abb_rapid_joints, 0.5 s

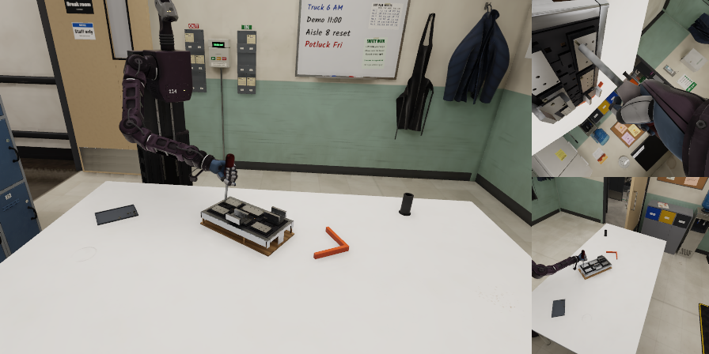R joints 42 27 -63 69 0 -7 -45, 663 -79 172, 98 -11 -18, 6 96 -26, 0, tips 30 53 86, 17 29 60, 5 27 60, -7 24 57, -18 24 55. Torso joints 773. Base. Camera 1539 -703 671, -68 61 -41, 66 75 2
MoveAbsJ [42.0,26.8,-62.5,69.3,0.1,-7.0,-44.8], vmax, fine, tool0;
g_MoveTo 0.0;
Set_thumb [30.1,53.0,86.2];
Set_index [16.6,29.2,59.6];
Set_middle [4.8,27.5,60.0];
Set_ring [-7.4,24.3,56.5];
Set_little [-18.3,23.9,55.3];
Set_torso [773.1];
Set_base [0.0,0.0,0.0];

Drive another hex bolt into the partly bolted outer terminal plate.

MoveAbsJ [33.0,26.0,-49.7,70.6,-5.6,1.0,-47.2], vmax, fine, tool0;
Set_thumb [28.8,55.1,85.3];
Set_index [18.1,38.3,45.7];
Set_middle [4.3,38.3,50.0];
Set_ring [-8.7,36.2,46.5];
Set_little [-18.2,34.9,37.3];
Set_base [0.0,-0.1,0.0];
